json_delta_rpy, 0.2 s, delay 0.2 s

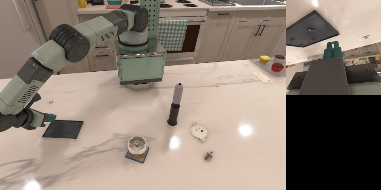R 277 -447 44, -61 35 -72, -53 -85 4, 6. Camera 847 -150 596, -76 16 -63, 19 98 2

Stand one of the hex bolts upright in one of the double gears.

{"arm": {"position": {"x": -13.4, "y": -10.5, "z": 4.8}, "rotation": {"roll": -6.9, "pitch": -3.5, "yaw": -2.5}, "grip": 0.00}}
